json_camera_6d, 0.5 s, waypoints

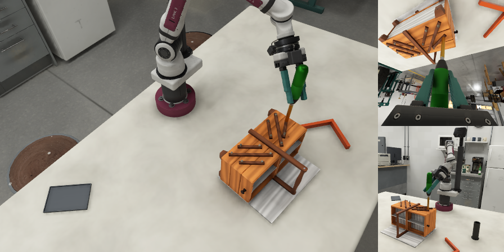R 317 -83 864, 23 96 16, 96 -25 14, 32. Camera 921, -6 -63 -78
{"arm": {"position": [0.317, -0.083, 0.864], "rotation": [-0.171, -0.119, 0.978, 0.958, -0.254, 0.137], "gripper": 0.032}}

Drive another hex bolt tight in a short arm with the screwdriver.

{"arm": {"position": [0.316, -0.087, 0.859], "rotation": [-0.165, -0.115, 0.980, 0.957, -0.257, 0.131], "gripper": 0.001}}
